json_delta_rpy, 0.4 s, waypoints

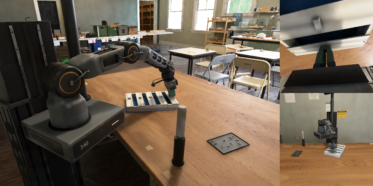R 226 638 59, 19 15 -97, -61 79 1, 7. Base. Camera 621 -388 514, -49 79 -38, 85 52 -2

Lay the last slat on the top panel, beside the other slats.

{"arm": {"position": {"x": 1.0, "y": -0.3, "z": -1.4}, "rotation": {"roll": -0.1, "pitch": -0.3, "yaw": -0.3}, "grip": 0.27}, "base": {"forward": 0.1, "left": 0.0, "turn_left": 0.0}}
